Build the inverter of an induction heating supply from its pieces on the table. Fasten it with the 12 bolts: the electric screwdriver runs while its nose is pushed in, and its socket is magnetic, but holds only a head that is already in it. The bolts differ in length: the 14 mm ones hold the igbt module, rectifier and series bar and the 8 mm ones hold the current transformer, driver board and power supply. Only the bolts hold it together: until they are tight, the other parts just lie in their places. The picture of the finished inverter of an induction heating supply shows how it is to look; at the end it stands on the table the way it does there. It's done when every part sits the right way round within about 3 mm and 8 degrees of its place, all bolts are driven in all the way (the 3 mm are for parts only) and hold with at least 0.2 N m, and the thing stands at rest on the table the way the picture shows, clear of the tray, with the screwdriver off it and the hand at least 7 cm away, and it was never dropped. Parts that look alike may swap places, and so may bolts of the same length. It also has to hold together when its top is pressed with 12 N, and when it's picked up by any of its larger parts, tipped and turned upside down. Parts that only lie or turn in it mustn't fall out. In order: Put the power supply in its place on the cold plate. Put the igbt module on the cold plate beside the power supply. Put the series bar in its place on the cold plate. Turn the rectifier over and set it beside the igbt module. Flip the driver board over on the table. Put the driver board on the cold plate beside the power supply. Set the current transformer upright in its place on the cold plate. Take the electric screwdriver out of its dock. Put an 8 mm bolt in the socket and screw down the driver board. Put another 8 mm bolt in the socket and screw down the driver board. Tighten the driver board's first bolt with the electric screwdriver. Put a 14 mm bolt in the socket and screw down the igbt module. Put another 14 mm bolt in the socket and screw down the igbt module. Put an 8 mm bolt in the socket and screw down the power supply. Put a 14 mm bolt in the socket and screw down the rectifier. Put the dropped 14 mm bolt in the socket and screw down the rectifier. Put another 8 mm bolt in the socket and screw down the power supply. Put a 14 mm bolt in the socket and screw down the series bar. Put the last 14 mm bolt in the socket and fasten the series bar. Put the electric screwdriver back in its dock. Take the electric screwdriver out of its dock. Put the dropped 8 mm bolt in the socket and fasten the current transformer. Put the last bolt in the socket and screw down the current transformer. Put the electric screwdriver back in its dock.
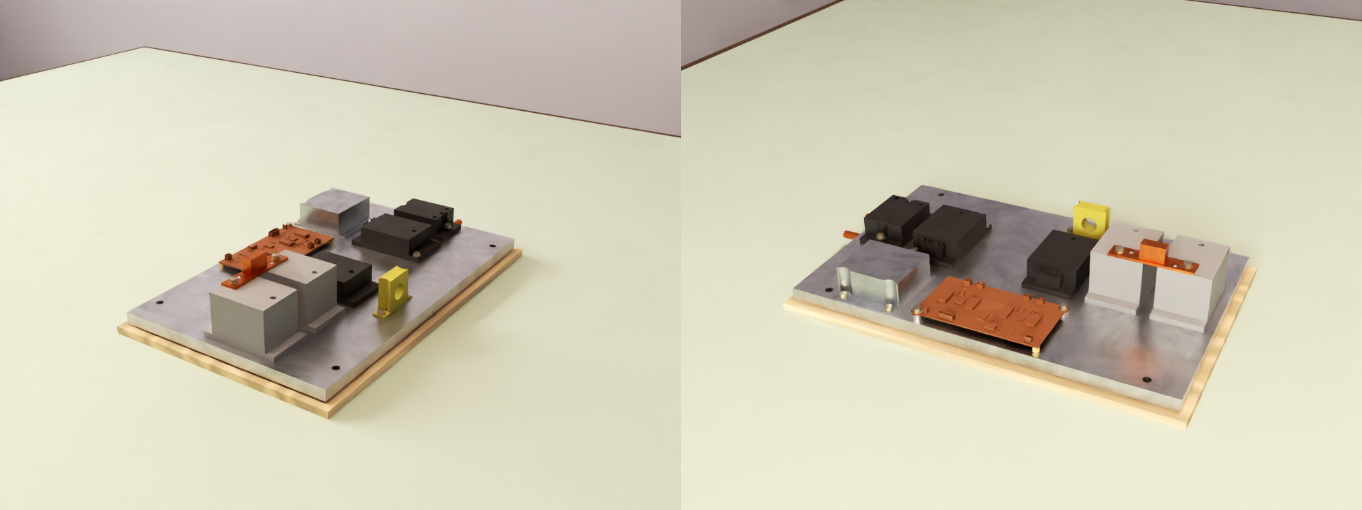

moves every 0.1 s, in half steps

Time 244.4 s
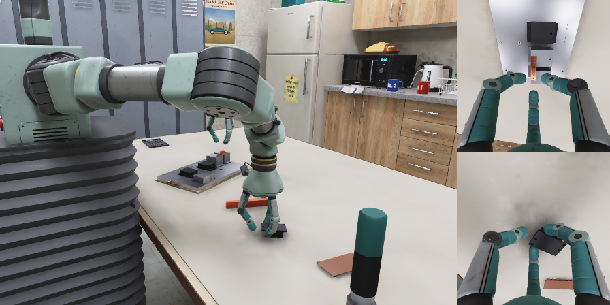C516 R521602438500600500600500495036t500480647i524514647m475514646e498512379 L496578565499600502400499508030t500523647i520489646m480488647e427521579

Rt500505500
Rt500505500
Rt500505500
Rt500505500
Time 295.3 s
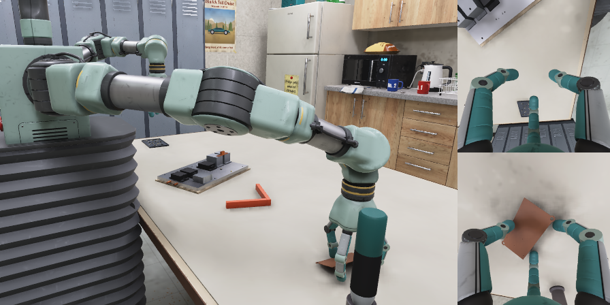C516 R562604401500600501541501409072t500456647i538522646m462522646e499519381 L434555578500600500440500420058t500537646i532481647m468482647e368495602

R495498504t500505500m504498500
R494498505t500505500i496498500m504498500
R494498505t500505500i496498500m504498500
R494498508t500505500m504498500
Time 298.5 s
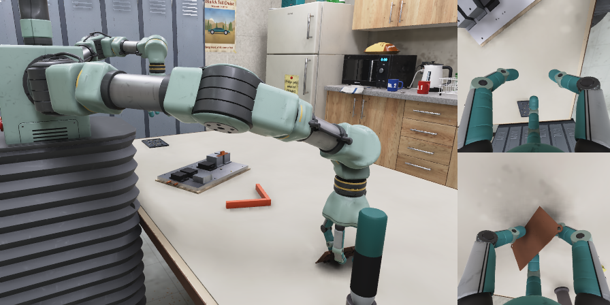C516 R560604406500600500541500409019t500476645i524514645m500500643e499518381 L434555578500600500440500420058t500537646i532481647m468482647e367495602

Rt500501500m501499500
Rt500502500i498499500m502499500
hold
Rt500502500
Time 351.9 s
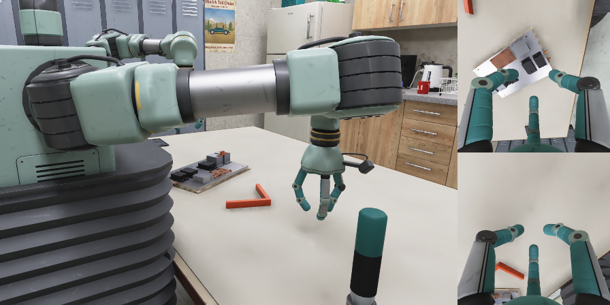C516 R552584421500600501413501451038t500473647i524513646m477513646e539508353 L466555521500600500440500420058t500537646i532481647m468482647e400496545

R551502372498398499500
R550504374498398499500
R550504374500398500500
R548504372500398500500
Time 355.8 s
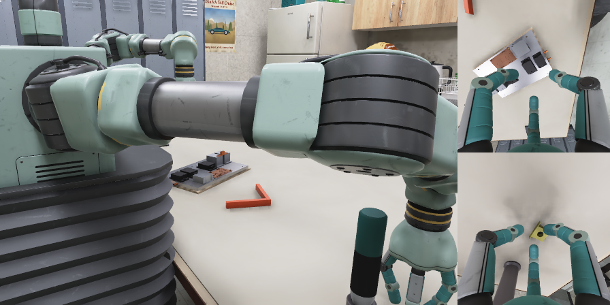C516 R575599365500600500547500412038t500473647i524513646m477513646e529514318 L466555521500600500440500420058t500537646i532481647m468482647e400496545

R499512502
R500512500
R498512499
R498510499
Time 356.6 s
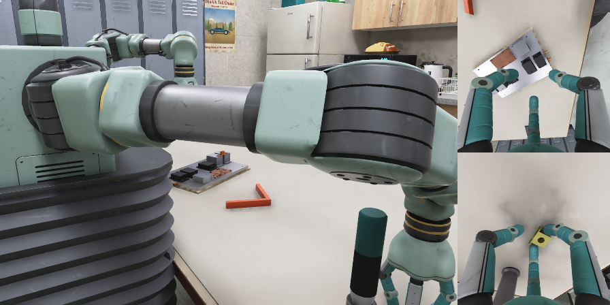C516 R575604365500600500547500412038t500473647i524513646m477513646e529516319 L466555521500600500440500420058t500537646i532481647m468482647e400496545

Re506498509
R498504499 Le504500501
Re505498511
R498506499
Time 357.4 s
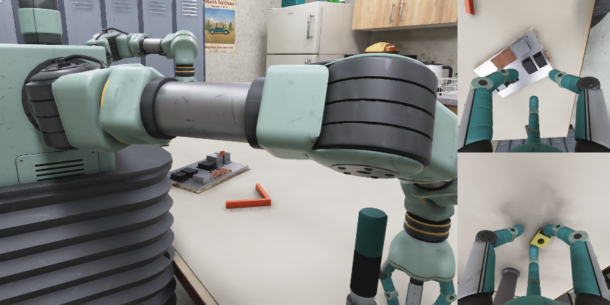C516 R575604365500600500547500412038t500473647i523514646m476514646e530515320 L467555521500600500440500420058t500537646i532481647m468482647e400496545

hold
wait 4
Rm499501500
hold
Rt500505500i496498500m504498500
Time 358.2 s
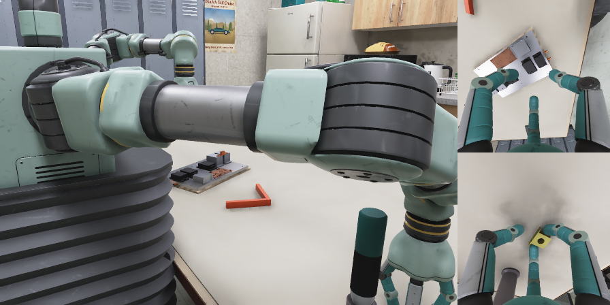C516 R575604365500600500547500412039t500473647i524513647m476514646e530516320 L467555521500600500440500420058t500537646i532481647m468482647e400496545

hold
Rt500505500i495498500
Rt500505500i495497500m504497500
Rt500505500m504497500
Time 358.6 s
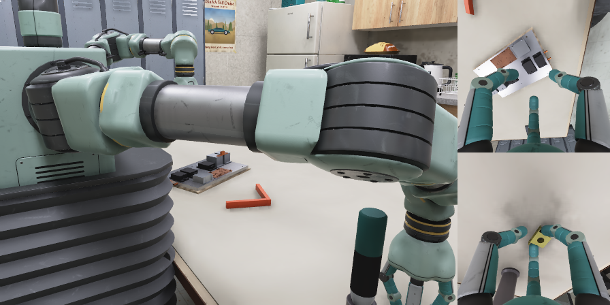C516 R575604365500600500547500412028t500480647i520511647m480511647e529516320 L467555521500600500440500420058t500537646i532481647m468482647e400496545

Rt500505500i499500500m500500499
Rt500505500i500500499m500501499
Rt500505500
Rt500505500
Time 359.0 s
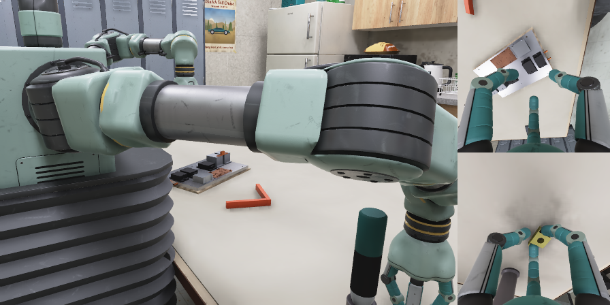C516 R575604365500600500547500412025t500486647i521512646m479512646e529516320 L467555521500600500440500420058t500537646i532481647m468482647e400496545

Rt500505500
Rt500505500m500500501
Rt500505500
Rt500505500
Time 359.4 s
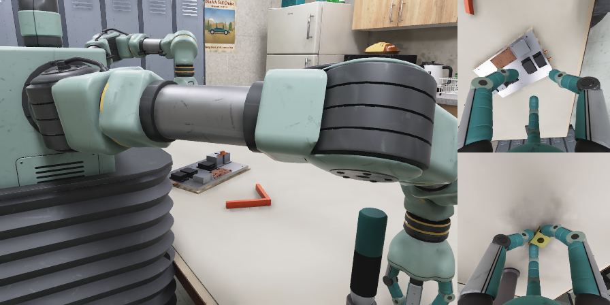C516 R575604365500600500547500412021t500492647i521511646m480512647e529516320 L466555521500600500440500420058t500537646i532481647m468482647e400496545

Rm501500500
Rt500503498i495497498m506497498
Rt500506495i489494495m511494495
Rt500508494i486492494m514492493
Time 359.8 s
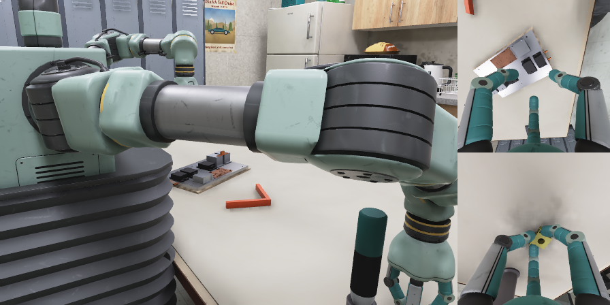C516 R575604365500600500547500412015t500495645i519510645m482510646e529516320 L467555521500600500440500420058t500537646i532481647m468482647e400496545

hold
Ri488495495m511494495
Rt500506497i489495495
hold
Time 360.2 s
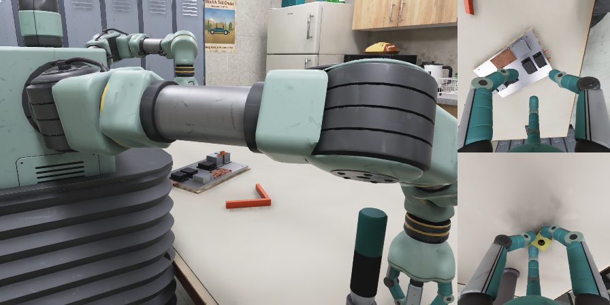C516 R575604365500600500547500412013t500496644i518509645m483509645e530516320 L467555521500600500440500420058t500537646i532481647m468482647e400496545

hold
hold
Ri489494495
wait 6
R497494500t500506497 L498496496500498500500t500492500i492504500m508504500
R497488500 L500496493500494497500t500489500i489506500m511506500
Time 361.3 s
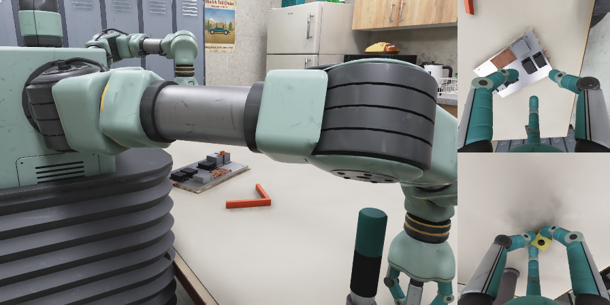C516 R575604365500600500547500412013t500496644i518509645m483509645e529516320 L467555521500600500440500420055t500535646i531482647m469482647e400496545

R497478500 L504492483498488496500t500494500i495503500m505502500
R497466500502502501500m510494495 L510488475497480493500t500491498i488507496m512507496
R494454505502506501500 L516484463496472492500t500480492i475514487m524514487
R487444515504514505500i489494495 L523478453494464488500t500471485i466520476m534520476
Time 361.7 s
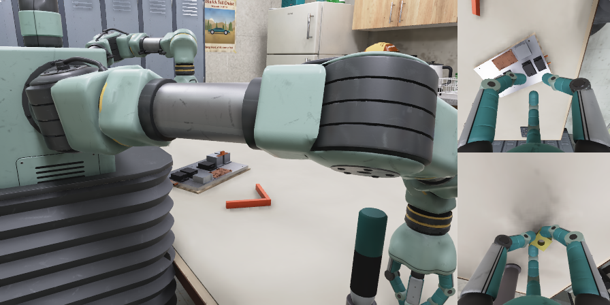C516 R575600366499600501547501412013t500495645i518509645m483509645e529514319 L468554518502600499448501415020t500520644i515491643m485491643e401496545

R477440530506524509500 L529476442492454487500t500478488i474515482m526515482
R466438549508538513500 L534470431489446485500t500515508i516490510m485490510
R453442567510550517500 L537468423487440484500t500516508i516489510
R441446583511562522500 L539466417484436481500
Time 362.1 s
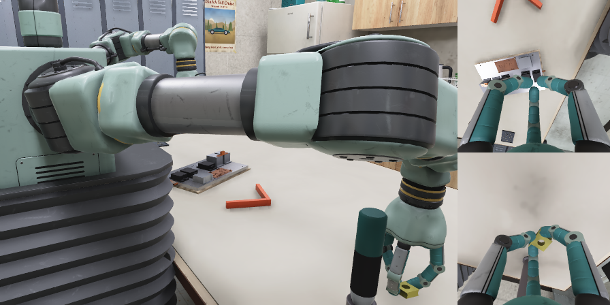C516 R572592371495600504534506406013t500495645i517509645m483509645e529511319 L473550509509600497469500405008t500515643i510495641m490495641e406496544

R432452597512572528500 L540466416483434483500
R429456604510578531500 L540464416480434483500
R427458608507578535500 L540464416477434484500
R427458608505578538500e518498537 L541464414474434484500
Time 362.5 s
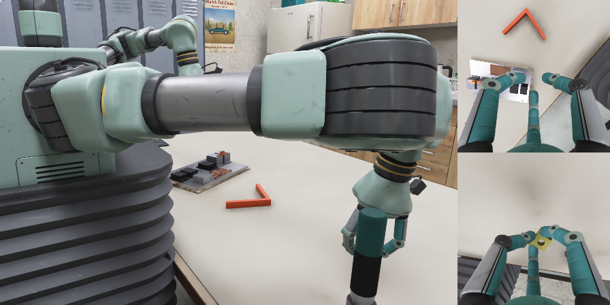C516 R560584388483597516489514402013t500495645i517509645m483509645e530510322 L481544494522597493508491401032t500525647i521488646m480488647e414495543

R428458606504578539500i489493494 L541464414473434486500m499500500
R428456606502578543500 L542464412473434486500
R428456606501576544500t500506497 L541466414470436487500
R427456608498574548500i489494495 L541468417470440487500
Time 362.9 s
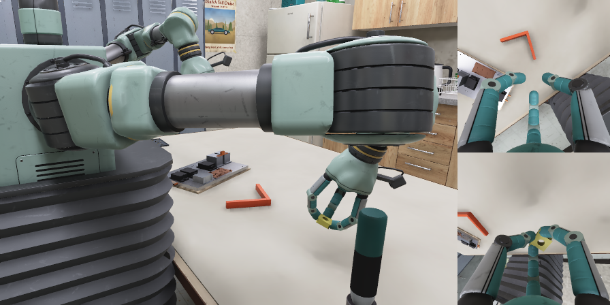C516 R550579403472593526451509413013t500495645i517508645m483509645e533510328 L487540482531594489537478410033t500525647i521488646m479488647e424494540

R427454608496572548500 L537472423471444489500
R425456606493570551500m510494495e518504551 L535478429474452489500
R426454605489568554500 L531488441477458491500e550504474
R426456605488568555500 L529498452480466493500
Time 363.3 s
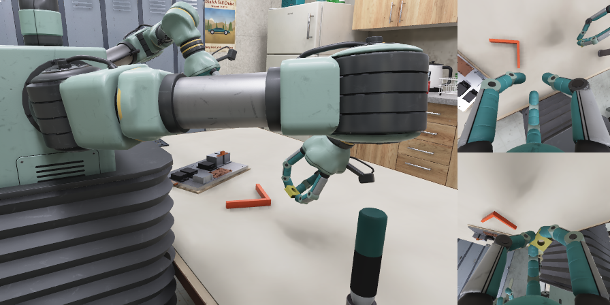C516 R537571423459583538419487443013t500495645i517508645m483509645e536511335 L495536469542590486561461431033t500525647i521488646m479488647e434494535

R425454606486566558500t500506497 L526506462486476495500
R425456606483564559500m510493495 L522514472491484496500
R428458606482560561500 L518522481
R429458604481556562500 L514524490
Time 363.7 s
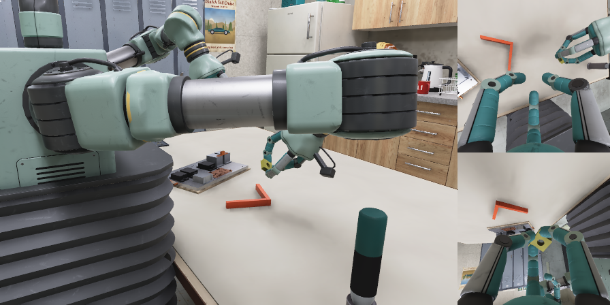C516 R525564440450572548414456475013t500495645i517508645m483508645e538512344 L499537463545588485568455441033t500525647i521488646m479488647e440495533

R433462595481550558500m510494495 L511524495498498499500
R441468583483542552500i490494495 L510520497
R451472566486534541500 L507514497
R464478548490524532500 L505510496
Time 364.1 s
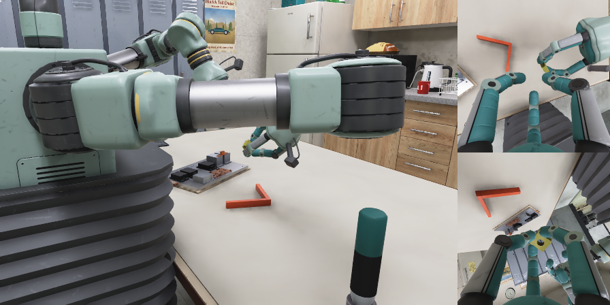C516 R515558455443561555427431501013t500495645i517508645m483508645e539514353 L501541463546588485568455442033t500525647i521488646m479488647e441498532

R477486530493516520500
R487492515 L500502497
hold
Ri490493495
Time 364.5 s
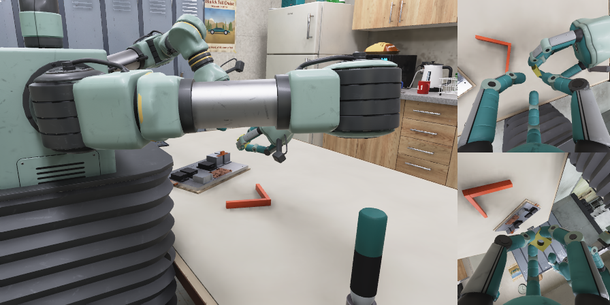C516 R513557459441558557434425508013t500495645i517508645m483508645e540514355 L502542463546588485568455442033t500525647i521488646m479488647e442498532

hold
hold
hold
hold
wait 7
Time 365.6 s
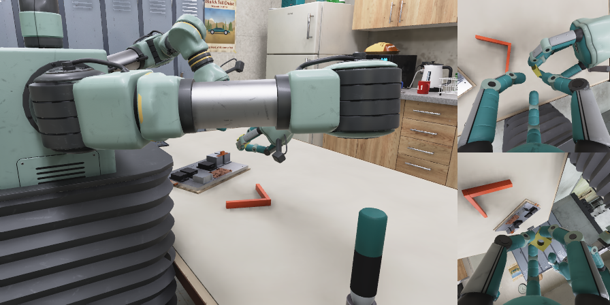C516 R513557459442558557434425508013t500495645i518508645m483508645e540515355 L502542462546588485568455442033t500525647i521488646m479488647e442499532

hold
hold
Rm509494496
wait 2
Rm509493495
hold
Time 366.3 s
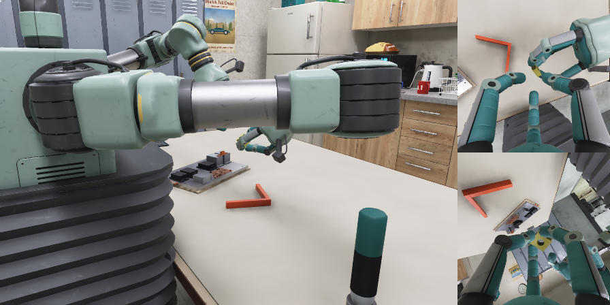C516 R513557459442558557434425508013t500495645i517508645m483508645e540515355 L502542463546588485568455442033t500525647i521488646m479488647e442499532

hold
hold
L501502498500500503500
L504506498502498504500
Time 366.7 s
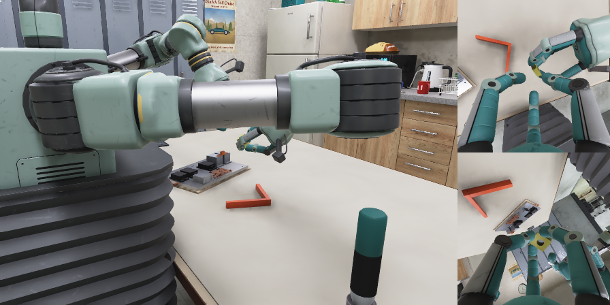C516 R513557459442558557434425508013t500495645i517508645m483508645e540515355 L502542463546588485568455442033t500525647i521488646m479488647e442498532

L509512494501496508500
L512518494503496510500
L514522490503496510500
L513524492503496510500
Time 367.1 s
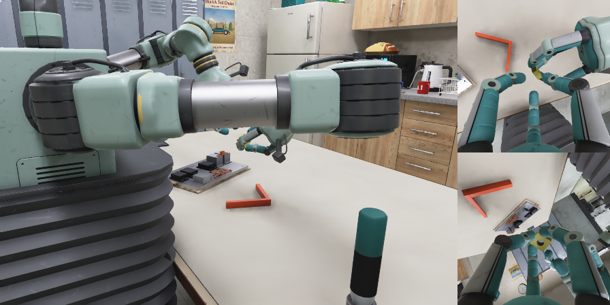C516 R513557459442558557434425508013t500495645i517508645m483508645e540515355 L504545462541590487571459443033t500525647i521488646m479488647e445499530

L512524494
L511522495
L508520496
L507518497
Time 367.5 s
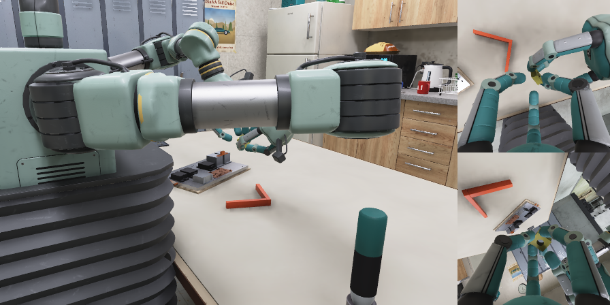C516 R513557459441558557434425508013t500495645i517508645m483508645e540515355 L506549461539591488573462444033t500525647i521488646m479488647e448500528

L504514498
L504510498
hold
hold
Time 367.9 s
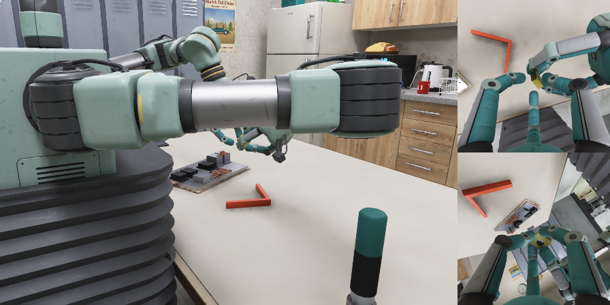C516 R513557459441558557434425508013t500495645i517508645m483508645e540515355 L507551461539591488573462444033t500525647i521488646m479488647e449502528

hold
Ri491493495 Lt500497500i498501500m503502500
Lt500495500i496502500m505502500
Lt500495500m505502500
Lt500495500i496502500m505503500
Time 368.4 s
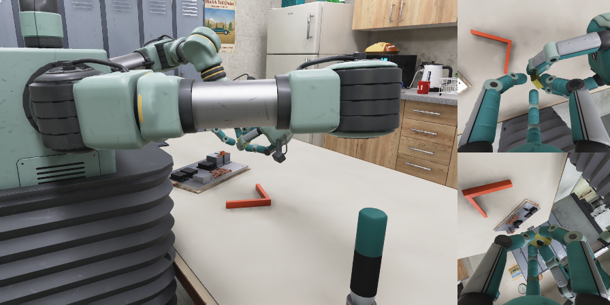C516 R513557459442558557434425508013t500494645i517507645m483507645e540515355 L507552461539591488573462444025t500520647i518489646m483490647e449502528

Lt500495500i496502500m505503500
Lt500495500i496502500m505503500
Lt500501500i496502500m505503500
Li496503500m505503500
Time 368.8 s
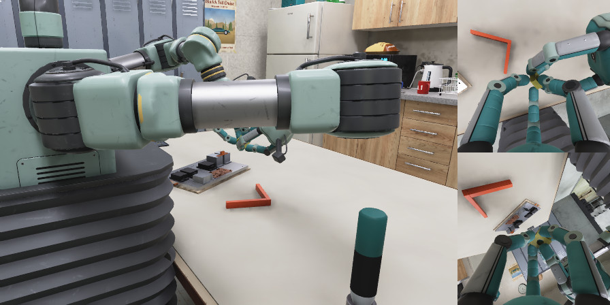C516 R513557459442558557434425508013t500494645i518507645m483507645e540515355 L507551461539591488573461444016t500517647i514492646m488493647e449502528

Rt500507496 Li496503500m505503499
Li496503500m506503499
Li496502500m505503500
Rm508494496 Li495502500m500501500
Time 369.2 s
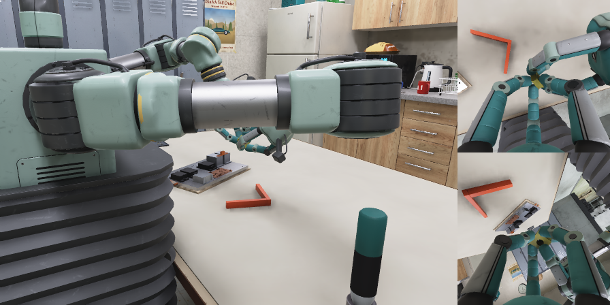C516 R513557459442558557434425508013t500494645i517507645m483507645e540515355 L507551461539591488573462444011t500519647i510494647m492495647e449502528

Li495503500
Li495503500
Lt500495498i496503497m507504496
Lt500491496i491506493m512507493
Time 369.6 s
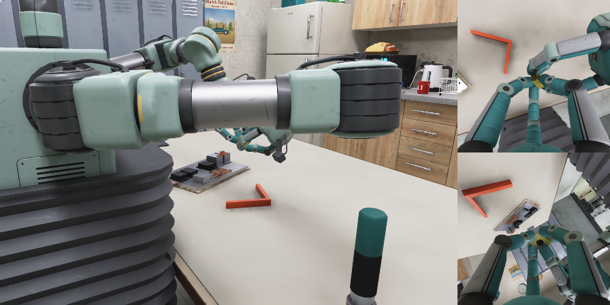C516 R513557459441558557434425508012t500494645i517507645m484507645e540515355 L507551461539591488573462444008t500519647i506496648m492496647e449502528

Lt500488494i487508489m516509490
Li487508491
Lt500489495
hold
hold
hold
Rt500508496m507494496
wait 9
Ri492492495
hold
hold
hold
hold
hold
hold
hold
Rt500504498i496496498m503497498
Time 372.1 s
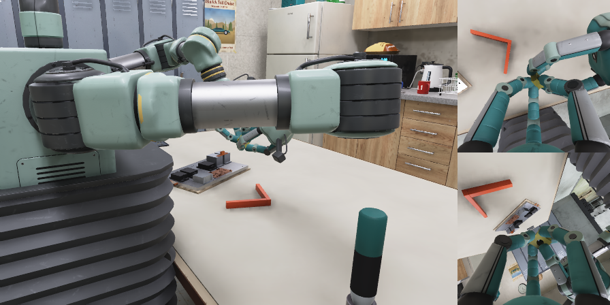C516 R513557459441558557434425508012t500494645i517507645m484507645e540515355 L507552461539591488573462444005t500518646i506496646m495496646e449502528

Rt500501500i499500500m501500500
Rt500498500i501501500m499501500
Rt500497500i502501500m497501500
Rt500496500i503501500m496501500
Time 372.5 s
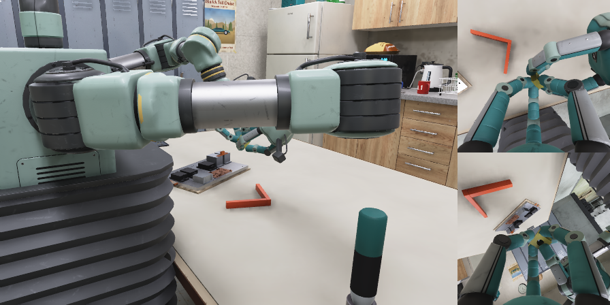C516 R513557459442558557434425508015t500493646i518509645m483509645e540515355 L507552461539591488573462444005t500518646i506496646m495496646e449502528

Rt500488500i508504500m492504500
Rt500484501i510507501m490507501
Ri507506501m490507501
Rt500492500i502503501m497503501
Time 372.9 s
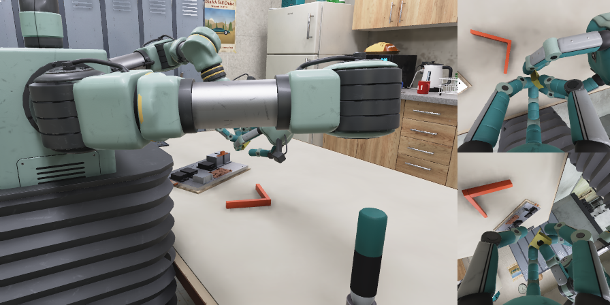C516 R513557459441558557434425508040t500477646i527514646m473515646e540515355 L507551461539591488573462444005t500518646i506496646m495496646e449502528

Rt500497500i498500501m503499501
Ri496498500m506497500
Ri495498500m505498500
hold
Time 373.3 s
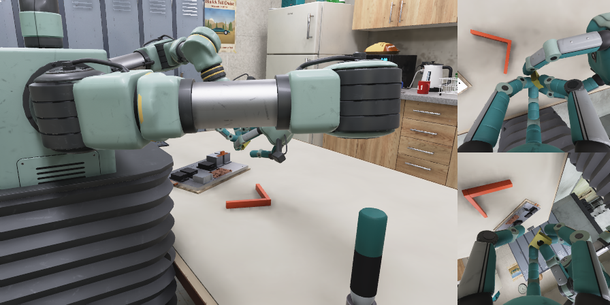C516 R513557459441558557434425508038t500474646i524514646m476513646e540515355 L507551461539591488573462444005t500518646i506496646m495496646e449502528

hold
R498496499
R501492496
R507486490
R514480483
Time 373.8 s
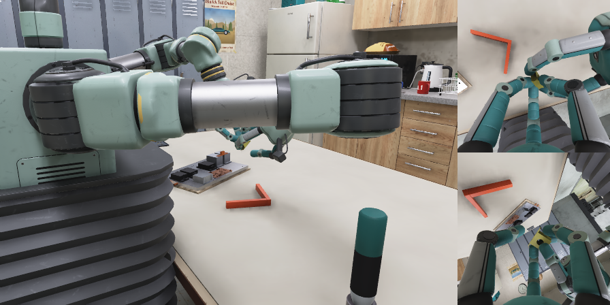C516 R513556458441558557434425508036t500474646i522513646m477513646e540514355 L507551461539591488573462444005t500518646i506496646m495496646e449502528

R522474476 L496498502500498500500
R529468466498500499500 L495500504499496502500
R533464453495500494500 L491502513496488502500
R535462439488500489500 L487506525492478504500
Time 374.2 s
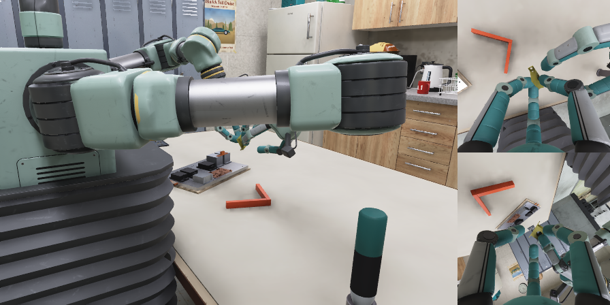C516 R518552453442559556433426509036t500474646i522513646m477513646e539512351 L507552461539592489575462445005t500518646i506496646m495496646e449502528

R535462422483500483500e485442458 L480510542488462506500
R534462409476500476500 L475516560485448511500
R534464399470500469500 L469522576481434513500
R534466392465498463500 L466526586478424514500
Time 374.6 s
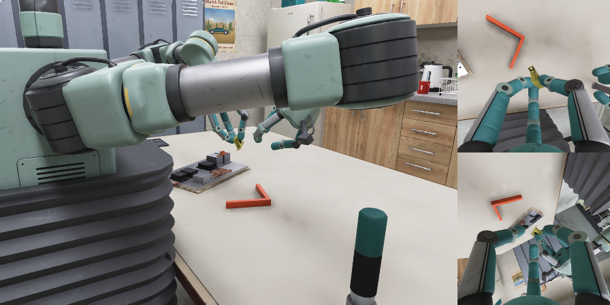C516 R524547440450571549425436516036t500474646i522513646m477513646e536502342 L504554469537593491587462469005t500518646i506496646m495496646e443505533

R534468385462500461500 L463528594478416514500
R536468383460500460500 L461530597478412514500
R535470380460500460500 L460530602478410514500
R535470380460500460500 L460530602478410514500
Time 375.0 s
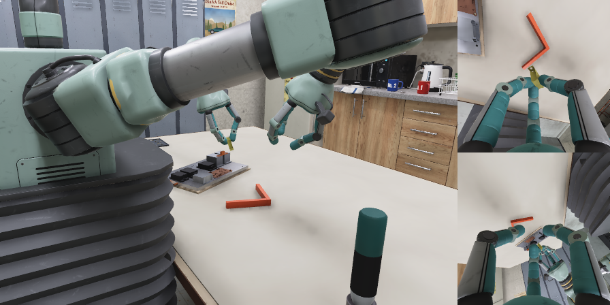C516 R530543421467588533414457527036t500474646i522513646m477513646e530491334 L498559485533594495593469516005t500518646i506496646m495496646e432511540

R534472382460500460500 L460530602479408512500
R533472386460500460500e460440467 L460530602480408511500
R529474396462500464500 L460530602483408510500
R526476408467500467500 L461530604484408509500
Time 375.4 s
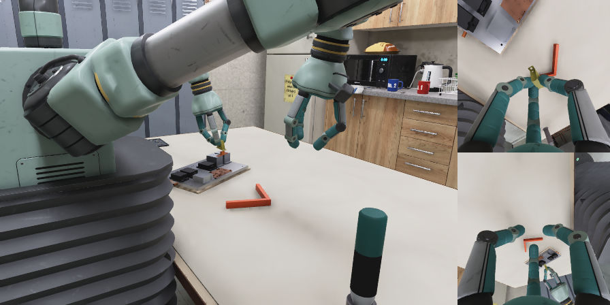C516 R536539405485597516408480533036t500474646i522513646m477513646e524482327 L492564499528596499578477558005t500518646i506496646m495496646e421517544

R520482426474498474500 L460530602485408507500
R513486446481498482500 L460530602487408505500
R510492465486500488500 L462530600488406506500
R504494481 L463530601489406505500
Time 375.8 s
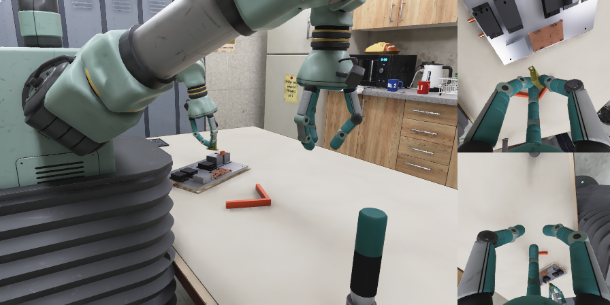C516 R540537392499600502406498535036t500474646i522513646m477513646e520478323 L486570518523597505535487593005t500518646i506497646m495496646e410521547

L462530603489406505500
L462530603492406501500
L460530602492406501500
L459532601493406500500
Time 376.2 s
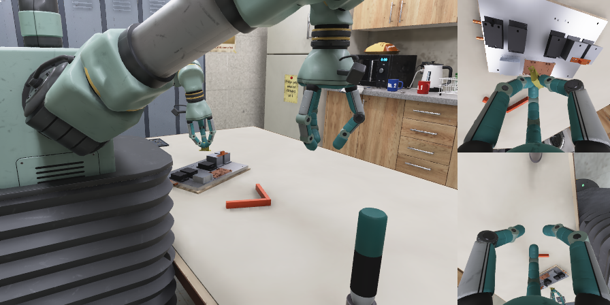C516 R540537391500600500406500535036t500474646i522513646m477513646e520477323 L480574532518598509490493599005t500518646i506497646m495496646e402524548

L461532597494408498500
L463532594497412498500
L467534585498420499500
L471536573500432497500
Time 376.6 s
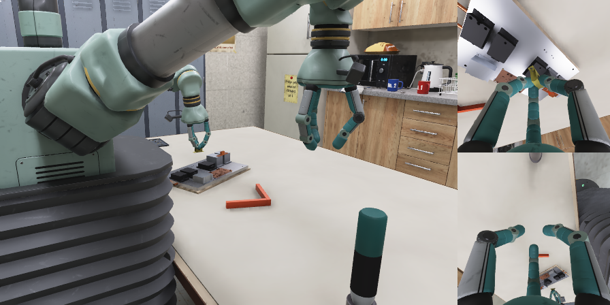C516 R540537391500600500406500535036t500474646i522513646m477513646e520477323 L474580549512598514439497579005t500518646i506497646m495496646e397527548

L475542556500446497500
L481544541500462497500e491516499
L487542525501476498500
L494538513
